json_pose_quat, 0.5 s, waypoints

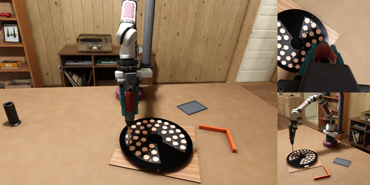R 455 -54 191, 26 3 -96, 14 -99 1, 32. Camera 951 -117 520, -88 16 -46, 16 99 4
{"arm": {"position": [0.455, -0.054, 0.191], "rotation": [0.007, -0.988, -0.071, -0.133], "gripper": 0.032}}

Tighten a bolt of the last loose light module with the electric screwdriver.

{"arm": {"position": [0.450, -0.053, 0.184], "rotation": [0.007, -0.989, -0.072, -0.133], "gripper": 0.020}}
